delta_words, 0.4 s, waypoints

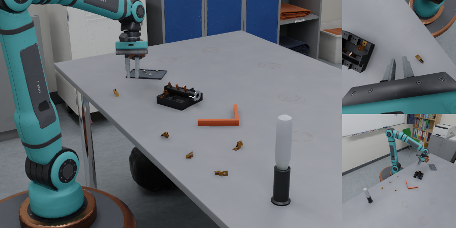R -161 678 1940, -1 96 -29, -100 0 3, 19. Base. Camera 764, -1 40 92, 100 3 0

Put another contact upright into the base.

R left 79 down 35 away 45 tipnear 11 ccw 26 tipright 2 close 1 B500500500
